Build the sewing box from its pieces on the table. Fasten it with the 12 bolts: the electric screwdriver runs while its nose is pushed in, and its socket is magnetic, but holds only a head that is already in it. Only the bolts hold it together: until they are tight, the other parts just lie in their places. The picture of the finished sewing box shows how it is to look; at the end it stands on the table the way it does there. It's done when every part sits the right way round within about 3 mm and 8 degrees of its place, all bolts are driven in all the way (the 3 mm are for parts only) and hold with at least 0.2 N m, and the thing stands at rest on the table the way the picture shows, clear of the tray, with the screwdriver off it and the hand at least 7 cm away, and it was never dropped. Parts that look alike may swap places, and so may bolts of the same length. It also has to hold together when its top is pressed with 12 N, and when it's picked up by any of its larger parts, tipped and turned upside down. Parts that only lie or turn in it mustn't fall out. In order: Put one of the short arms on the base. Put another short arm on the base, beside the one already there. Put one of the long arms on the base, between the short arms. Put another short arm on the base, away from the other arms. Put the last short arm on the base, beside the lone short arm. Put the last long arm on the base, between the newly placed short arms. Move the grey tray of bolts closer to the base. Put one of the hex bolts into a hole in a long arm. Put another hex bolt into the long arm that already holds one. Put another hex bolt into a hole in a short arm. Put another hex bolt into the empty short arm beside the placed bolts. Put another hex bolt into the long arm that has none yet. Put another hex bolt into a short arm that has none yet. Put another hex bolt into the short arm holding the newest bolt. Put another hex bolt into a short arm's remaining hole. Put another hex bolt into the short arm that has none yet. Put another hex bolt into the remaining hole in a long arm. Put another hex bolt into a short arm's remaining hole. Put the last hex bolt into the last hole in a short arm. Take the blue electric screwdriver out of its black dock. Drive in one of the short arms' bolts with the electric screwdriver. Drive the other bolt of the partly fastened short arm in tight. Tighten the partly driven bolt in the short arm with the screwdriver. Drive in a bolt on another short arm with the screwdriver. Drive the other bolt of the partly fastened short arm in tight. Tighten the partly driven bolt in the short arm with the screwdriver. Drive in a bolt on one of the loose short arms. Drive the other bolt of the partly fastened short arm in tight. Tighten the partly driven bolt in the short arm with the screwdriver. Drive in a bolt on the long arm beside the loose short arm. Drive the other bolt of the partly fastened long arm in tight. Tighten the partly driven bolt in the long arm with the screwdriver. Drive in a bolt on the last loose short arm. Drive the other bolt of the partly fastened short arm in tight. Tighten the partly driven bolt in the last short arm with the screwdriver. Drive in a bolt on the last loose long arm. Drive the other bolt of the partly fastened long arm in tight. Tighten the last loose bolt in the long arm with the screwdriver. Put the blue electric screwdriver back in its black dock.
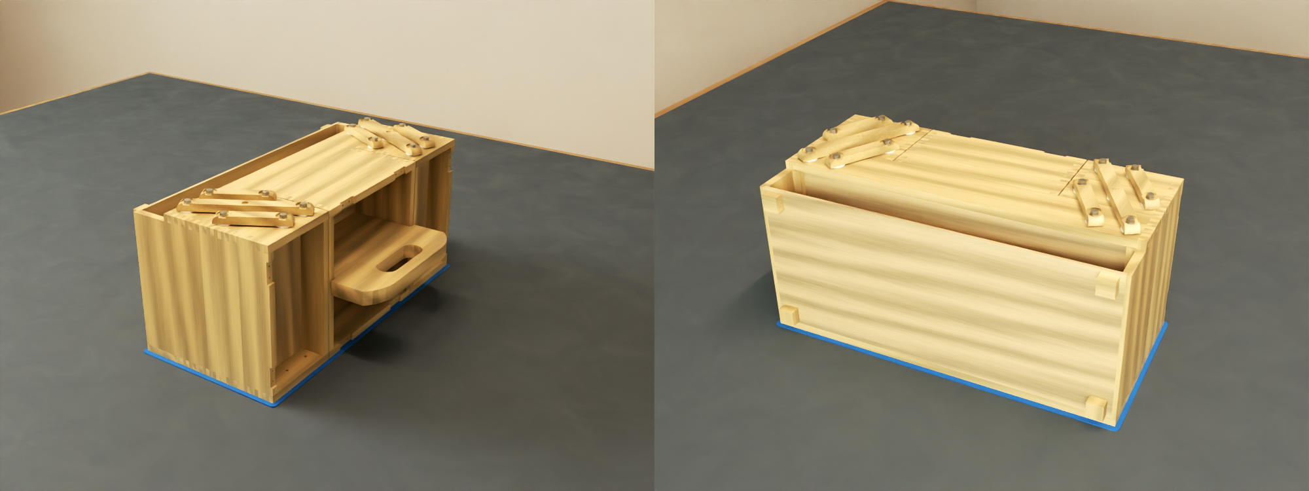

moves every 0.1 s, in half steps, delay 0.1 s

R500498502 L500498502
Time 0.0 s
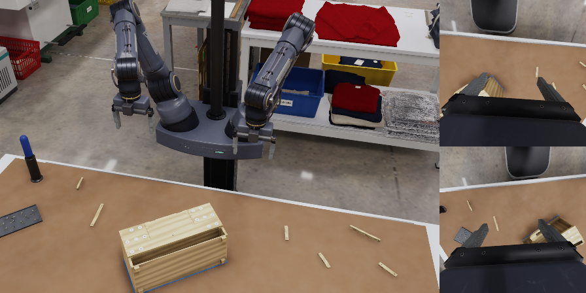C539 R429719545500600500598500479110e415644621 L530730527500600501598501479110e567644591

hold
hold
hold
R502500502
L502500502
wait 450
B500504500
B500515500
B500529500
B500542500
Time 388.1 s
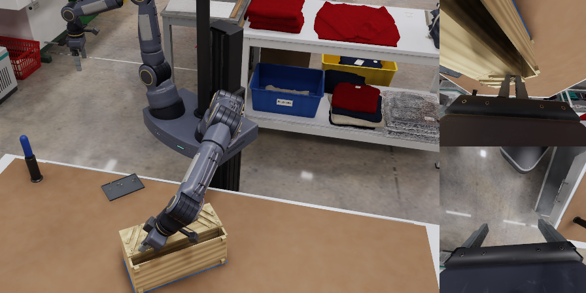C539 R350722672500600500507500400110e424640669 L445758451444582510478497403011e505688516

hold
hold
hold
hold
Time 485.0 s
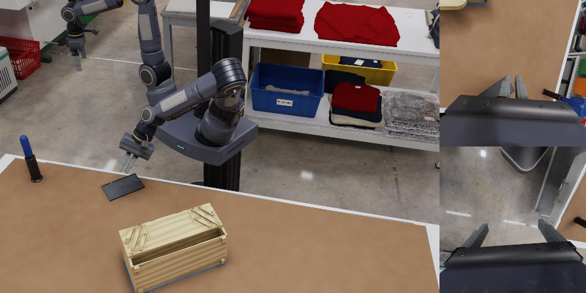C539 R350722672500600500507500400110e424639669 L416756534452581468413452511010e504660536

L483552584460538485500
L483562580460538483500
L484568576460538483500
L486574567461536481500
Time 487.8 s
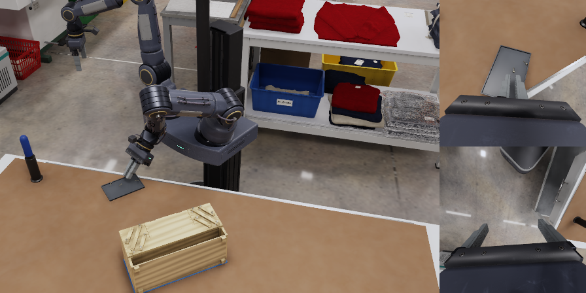C539 R350722673500600500507500400110e424639669 L410790562451572450429501571010e449688544

L488504490
L482504485500500502500
L483506483
L483508483
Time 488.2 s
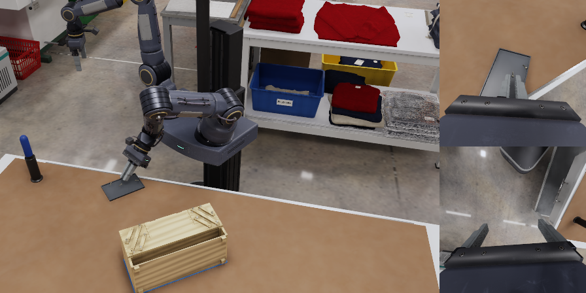C539 R350722673500600500507500400110e424639669 L406791560450571450429500571010e450689543

L488508488
L494508491
L499510496
L502510498500498500500
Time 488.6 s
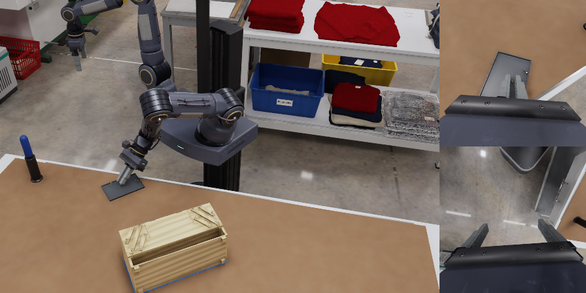C539 R350722673500600500507500400110e424639669 L404793557450571450429500571010e449690542

L502508500
L500504500
hold
hold
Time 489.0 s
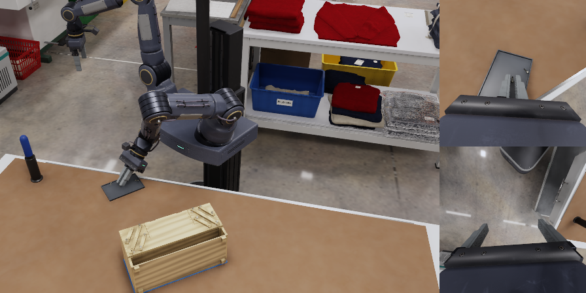C539 R350722673500600500507500400110e424639669 L404795557451571450429500570010e449692542

L502498500500500500490
hold
hold
hold
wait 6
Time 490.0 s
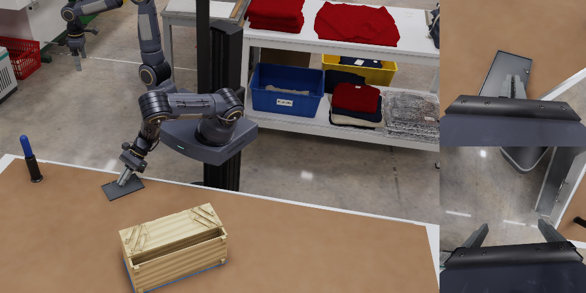C539 R350722673500600500507500400110e424639669 L404795557451571450429500570006e449691542

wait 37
L502494500
L502484498502500502500
L503470496504498503500
L506452489509492506500
L512434480517486509500
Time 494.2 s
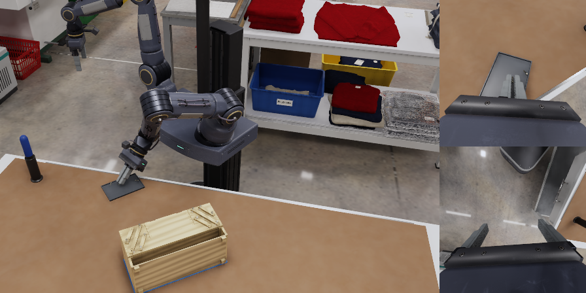C539 R349722673500600500507500400110e424639669 L404790557451572451428498569006e453686540

L516422466526478515500
L518418457531472518500
L520418447535468521500
L521422441535466519500
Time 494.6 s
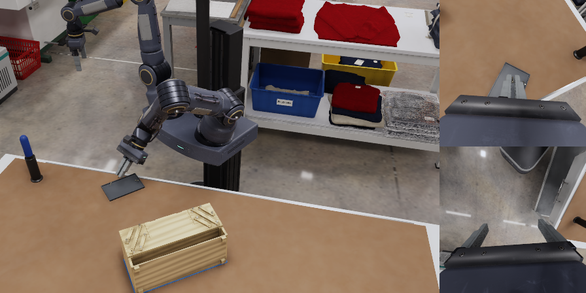C539 R350722673500600500507500400110e424639669 L407774549451575456418477553006e475672534

L524430433535466519500
L524434425535464519500
L527442420538464517500
L530446416538464515500
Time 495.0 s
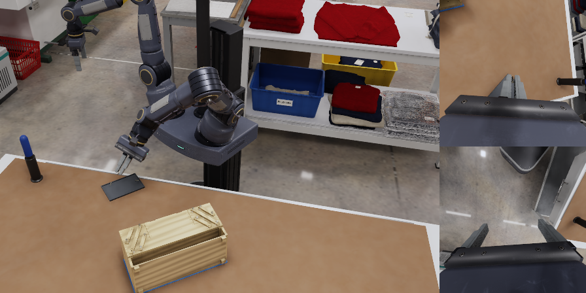C539 R350722673500600500507500400110e424639669 L411760535451579464413456522006e499662534

L532452414536464515500e579484510
L531456410536462515500
L531462408536462513500
L531468408537462511500
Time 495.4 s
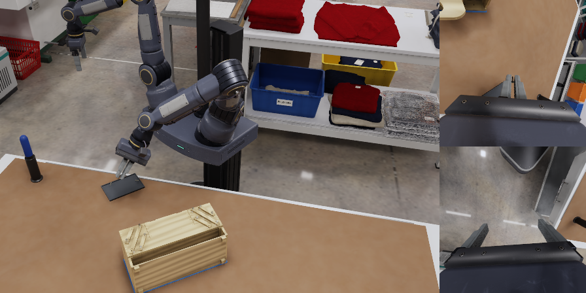C539 R350722672500600500507500400110e424639669 L417750516450583473417446485006e514661535

L533472406537462511500
L533478408537462509500
L533480408535460508500e528542469
L533484410535460506500
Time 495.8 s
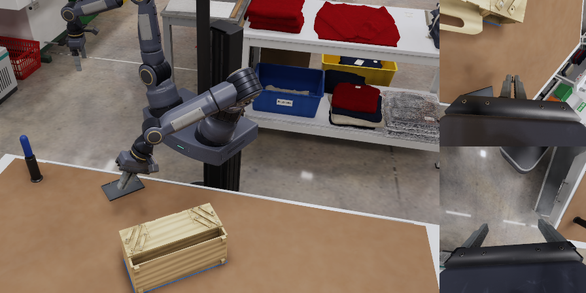C539 R350722672500600500507500400110e424639669 L422745498451585481428448453006e521666531

L533488408535460506500
L531492406534462504500
L532500404534460502500
L531508408534460502500
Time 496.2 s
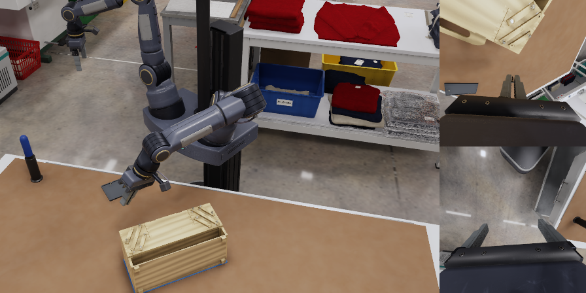C539 R350722672500600500507500400110e424639669 L430742475452587491451465420006e521677522

L531518410534460502500
L530526416533462500500e467574457
L526532425529464499500
L521538439522470500500
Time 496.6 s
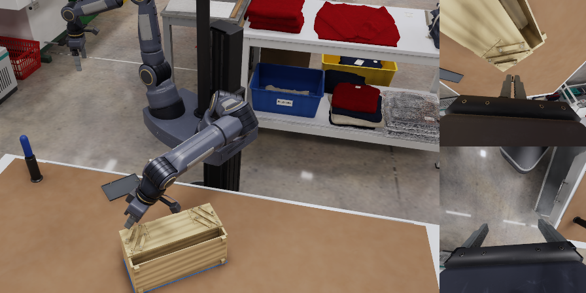C539 R350722672500600500507500400110e424639669 L436747456453588500477488404006e515691514

L516534456516478499500
L508528477510488500500
L504518491504494499500
L502510498
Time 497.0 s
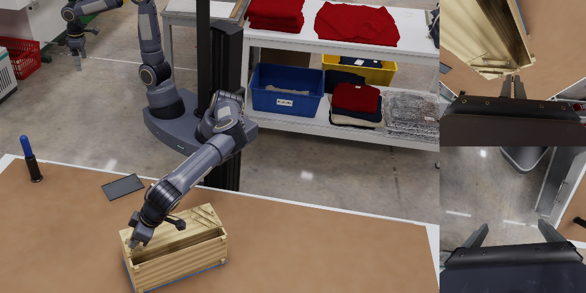C539 R350722672500600500507500400110e424639669 L438753448453588504490499401006e510698512

L500502500
hold
hold
hold
